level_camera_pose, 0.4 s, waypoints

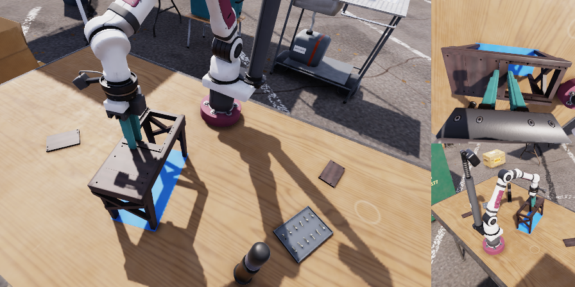R -175 420 361, -1 100 -6, 23 6 97, 19. Camera 619, 5 76 65, 100 -7 0
R456605340499600494523506597019

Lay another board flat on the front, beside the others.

R456605340499600494523506597034
